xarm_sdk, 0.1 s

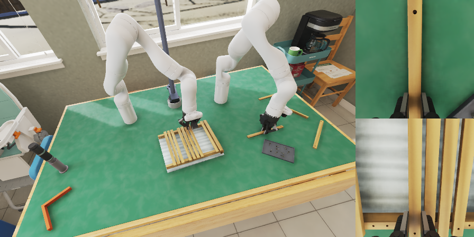R 302 37 74, -4 -1 -100, 8 -100 1, 15. L 413 455 25, 0 0 -100, 100 6 0, 15. Camera 908 -95 795, -69 8 -72, 21 97 -10
right.set_servo_cartesian([301.8, 36.9, 73.7, 179.5, 2.4, 4.3])
right.set_gripper_position(147)
left.set_servo_cartesian([413.0, 454.6, 25.3, -179.9, -0.1, 93.5])
left.set_gripper_position(146)

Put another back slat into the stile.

right.set_servo_cartesian([301.8, 36.8, 72.7, 179.5, 2.5, 4.2])
right.set_gripper_position(289)
left.set_servo_cartesian([412.9, 454.6, 25.1, -179.9, -0.1, 93.6])
left.set_gripper_position(4)
